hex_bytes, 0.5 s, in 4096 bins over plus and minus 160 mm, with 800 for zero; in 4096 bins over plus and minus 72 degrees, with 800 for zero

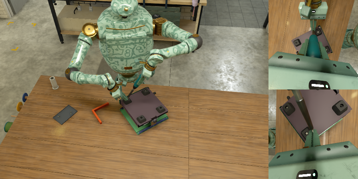R -92 1216 1054, 52 86 4, 9 0 -100, 3. L 0 1070 1062, -47 88 -5, 12 12 99, 31. Base. Camera 1385, -2 73 68, 100 3 0

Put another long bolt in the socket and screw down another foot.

8308087C27F77F07FAFFF800800800800800800CE2800800800
